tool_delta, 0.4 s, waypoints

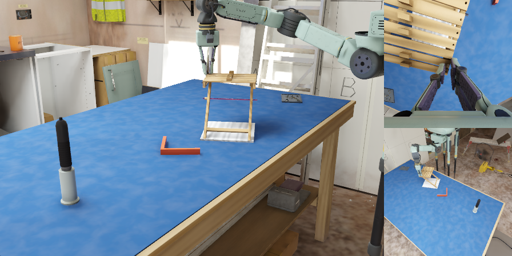R 58 304 1634, 2 100 2, -100 2 -9, 12. Base. Camera 529, 0 32 95, 100 1 0

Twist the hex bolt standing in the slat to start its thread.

R501500501499500481488 B500500500
